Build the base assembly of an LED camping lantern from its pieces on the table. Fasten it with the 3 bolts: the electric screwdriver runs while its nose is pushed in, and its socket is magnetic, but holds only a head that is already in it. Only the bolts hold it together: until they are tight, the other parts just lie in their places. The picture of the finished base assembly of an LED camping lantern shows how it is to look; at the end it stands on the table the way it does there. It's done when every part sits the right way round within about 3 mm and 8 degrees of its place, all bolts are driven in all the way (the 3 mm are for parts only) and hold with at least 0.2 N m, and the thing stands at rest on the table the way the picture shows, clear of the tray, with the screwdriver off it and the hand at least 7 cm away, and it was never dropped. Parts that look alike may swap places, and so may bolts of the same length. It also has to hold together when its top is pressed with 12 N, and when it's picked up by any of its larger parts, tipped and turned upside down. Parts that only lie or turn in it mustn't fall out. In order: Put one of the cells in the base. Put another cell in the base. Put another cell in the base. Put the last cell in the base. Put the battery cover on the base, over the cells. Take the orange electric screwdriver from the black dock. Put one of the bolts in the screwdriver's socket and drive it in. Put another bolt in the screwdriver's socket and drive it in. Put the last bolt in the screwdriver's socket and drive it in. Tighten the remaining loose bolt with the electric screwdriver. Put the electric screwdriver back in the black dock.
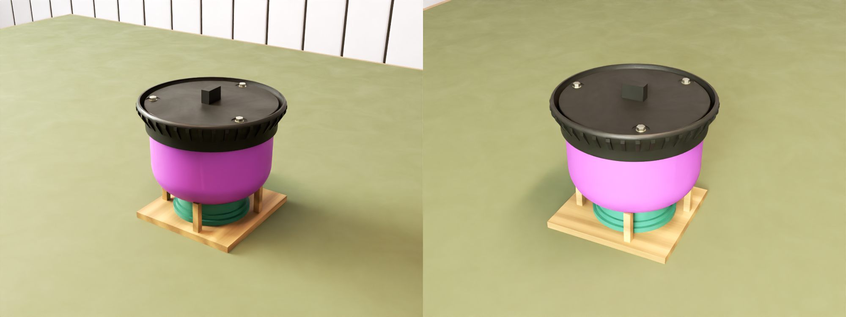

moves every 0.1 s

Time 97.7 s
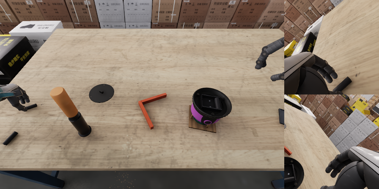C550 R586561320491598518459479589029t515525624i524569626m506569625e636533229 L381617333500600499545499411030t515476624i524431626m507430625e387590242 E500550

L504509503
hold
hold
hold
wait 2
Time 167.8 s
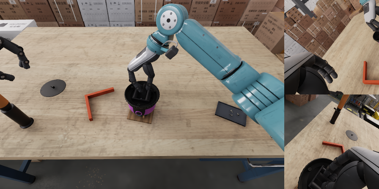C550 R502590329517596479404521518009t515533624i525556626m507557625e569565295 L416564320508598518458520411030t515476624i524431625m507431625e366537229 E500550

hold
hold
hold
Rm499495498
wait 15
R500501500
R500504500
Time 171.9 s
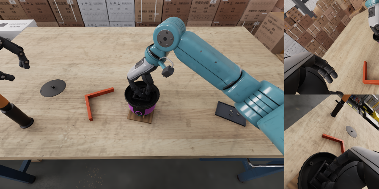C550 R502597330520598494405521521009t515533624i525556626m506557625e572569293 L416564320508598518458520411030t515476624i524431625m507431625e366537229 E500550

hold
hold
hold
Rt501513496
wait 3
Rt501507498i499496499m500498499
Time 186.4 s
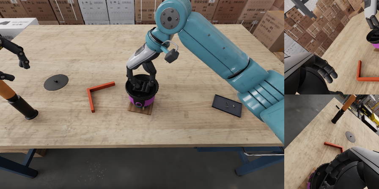C550 R505586332521598495405521523029t515525624i524569625m506569625e574563297 L418564322508598518458520412030t515476624i524431625m507431625e367538232 E500550

R500497500 L497499500500499500500
R500487500500501501500 L490495498498496499500
R501477501499503503500e505483504 L480492497497492497500
R503470500498508506500 L467493495496488496500
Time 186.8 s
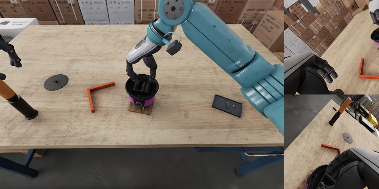C550 R505579332518598494405519526029t515525624i524569625m506569625e574560298 L412562321509598516466518408030t515476624i524431625m507431625e367536230 E500550

R508466500497512509500 L457496494495485496500
R515466499497515511500e522493497 L451498494494483496500
R522469498498516511500 L449500494494483496500
R529475497499516510500 L449500493494483497500
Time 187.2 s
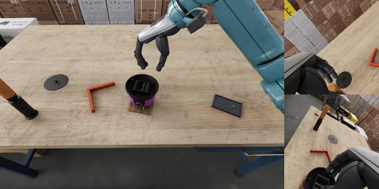C550 R510567331503599489410507543029t515525624i524569625m506569625e583557297 L394562319512599511486513402030t515476624i524431625m507431625e368529221 E500550

R535481496499516510500 L450500493494482497500
R541488495500517509500 L450500493494482497500
R546494494501517508500 L450501492495482498500
R549498494502517506500 L450500492495482499500
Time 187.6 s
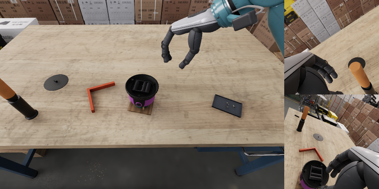C550 R529561328485599492425494566029t515525624i524569625m506569625e600560289 L371562315515599506516504401030t515476624i524431625m507431625e369526217 E500550

R551500494502517505500 L450500493495482499500
R551501493503516504500e538510464 L450500493496482499500
R551501493504515503500 L450500493496482500500
R551500493504514501500 L450500493496482500500
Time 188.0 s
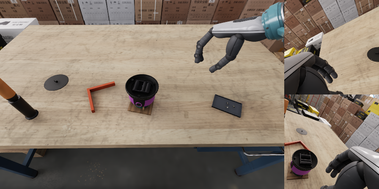C550 R550562326479598502443486581029t515525624i524569625m506569625e617564274 L349562313515599504541497409030t515476624i524431625m507431625e369525219 E500550

R550500493505513499500 L451503494496482500500
R549500493505511498500 L451509494496482501500
R549501492505510497500 L454516494496482502500
R548501493505508496500 L461527495497482502500
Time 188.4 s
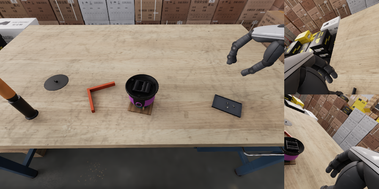C550 R569562323482598512455481587029t515525624i524569625m506569625e630561254 L332565310515599502561493421030t515476624i524431625m507431625e368528224 E500550

R546502493504506495500 L469536497497483503500
R540502495503504495500e515480460 L480544498497483503500
R532503496502502496500 L490549500497483504500
R523505497502501496500 L497551501498483504500
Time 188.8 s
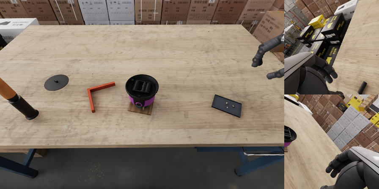C550 R587563321489598518459479589029t515525624i524569625m506569625e636554238 L322586309510600501581492442030t515476624i524431625m507431625e367532227 E500550

R515506498501501497500 L500552501498483505500
R507504499 L501551500498484505500
L502549500499485505500
L502544500499486505500
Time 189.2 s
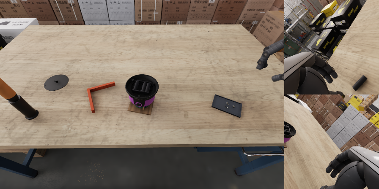C550 R590564321491598519460479589029t515525624i524569625m506569625e636556235 L322604309504600500591496459030t515476624i524431625m507431625e367538231 E500550

L502538500499489504500
L501528500499494502500
L500518499500498501500
L500508499
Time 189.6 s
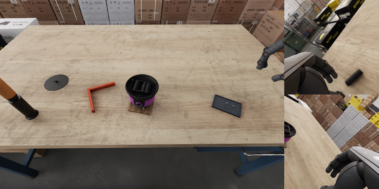C550 R590564321491598519460479589029t515525624i524569625m506569625e636556235 L322617309500600499595500469030t515476624i524431625m507431625e367545235 E500550

L500502500
hold
hold
L500500500
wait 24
L500500501
L501502508
